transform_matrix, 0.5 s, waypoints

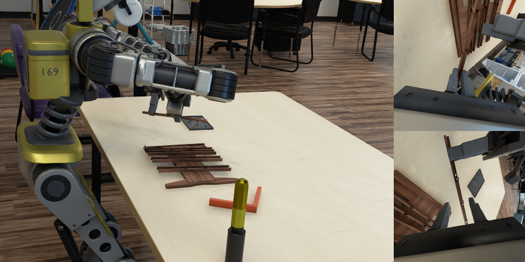R 380 92 884, 34 61 -72, 36 62 70, 44. L 311 175 866, -36 -60 -71, -36 -62 70, 9. Base. Camera -263 -1587 1481, 37 86 -34, 93 -37 7
right matrix: -0.865 0.363 0.345 0.380 0.501 0.618 0.606 0.092 0.007 0.697 -0.717 0.884; gripper: 0.044
left matrix: 0.861 -0.355 -0.363 0.311 -0.508 -0.616 -0.602 0.175 -0.010 0.703 -0.711 0.866; gripper: 0.009
base: 0.000 0.000 0.000

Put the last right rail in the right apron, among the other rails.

right matrix: -0.866 0.363 0.345 0.381 0.500 0.618 0.606 0.094 0.007 0.697 -0.717 0.882; gripper: 0.020
left matrix: 0.863 -0.354 -0.361 0.311 -0.506 -0.617 -0.603 0.175 -0.009 0.703 -0.711 0.866; gripper: 0.000
base: -0.001 0.000 0.000
